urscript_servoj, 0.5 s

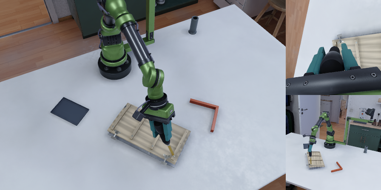R joints 14 22 15 93 -23 46 -129, 529 -28 192, 44 -4 -90, -76 -54 -35, 39. Camera 854 -260 967, -53 26 -81, 45 90 0
servoj([0.2428, 0.3917, 0.2536, 1.6239, -0.3985, 0.8035, -2.2560])
rq_move(150)

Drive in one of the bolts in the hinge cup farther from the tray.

servoj([-0.0046, 0.6524, 0.1429, 1.1349, -0.7665, 1.4429, -2.3914])
rq_move(255)
